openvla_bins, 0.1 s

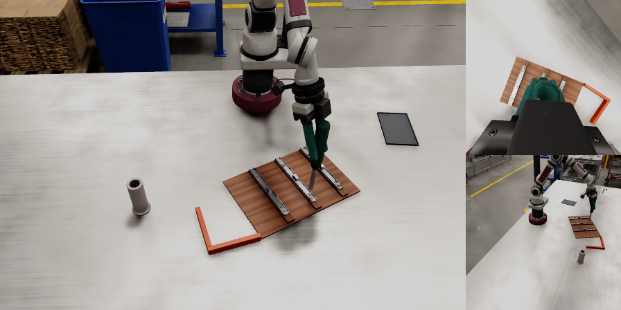R 199 -11 912, 25 82 51, -71 52 -49, 27. Camera 1591, 0 -70 -72

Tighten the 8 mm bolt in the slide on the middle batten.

128 130 131 128 128 128 0
